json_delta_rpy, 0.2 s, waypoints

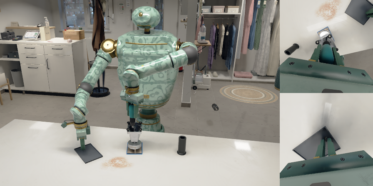R 525 -267 18, 0 0 -100, -91 -42 0, 10. L 477 -5 208, 0 0 -100, -49 -87 0, 34. Base. Camera 1554 244 735, -92 -18 -35, -19 98 0

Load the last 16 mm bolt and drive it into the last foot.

{"right": {"position": {"x": 0.4, "y": -0.1, "z": -3.6}, "rotation": {"roll": 0.0, "pitch": -0.1, "yaw": 0.0}}, "left": {"position": {"x": -0.1, "y": 0.3, "z": 1.0}, "grip": 0.22}, "base": {"forward": 0.0, "left": -0.2, "turn_left": 0.0}}
